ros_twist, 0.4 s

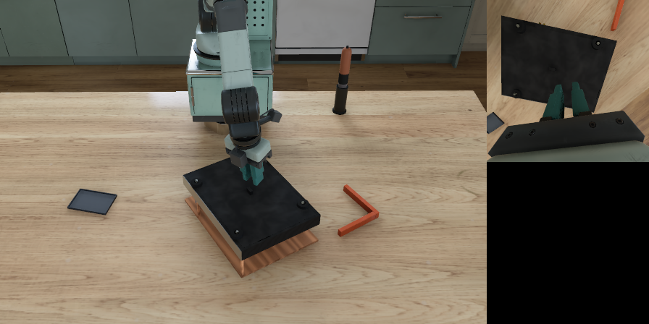R 520 67 203, -13 11 -98, 60 80 1, 19. Camera 1460 63 1033, -77 -1 -64, -1 100 -1

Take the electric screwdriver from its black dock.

twist: {linear: {x: -0.187, y: 0.113, z: 0.027}, angular: {x: -0.03, y: -0.06, z: 0.85}}
gripper: {position: 0.024}
